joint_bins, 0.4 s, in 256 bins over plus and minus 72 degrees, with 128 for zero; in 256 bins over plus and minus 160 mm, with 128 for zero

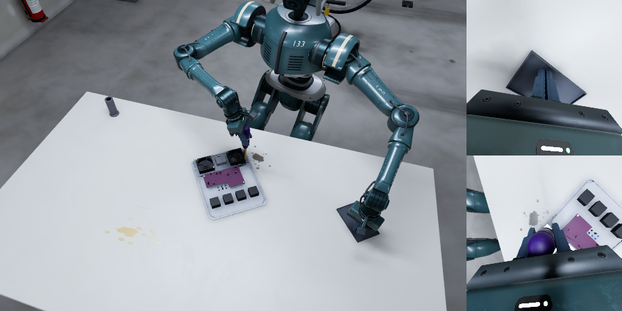R joints 82 21 -86 94 -84 71 143, 429 46 162, -12 39 -91, 95 31 0, 32. L joints 67 68 -89 63 -89 68 -14, 452 560 15, 0 0 -100, -15 -99 0, 2. Torso joints 377. Base. Camera 1160 492 1136, -51 -36 -78, -58 82 0

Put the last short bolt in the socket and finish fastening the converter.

129 128 129 128 129 129 129 0 130 130 129 132 128 131 131 0 128 128 128 128
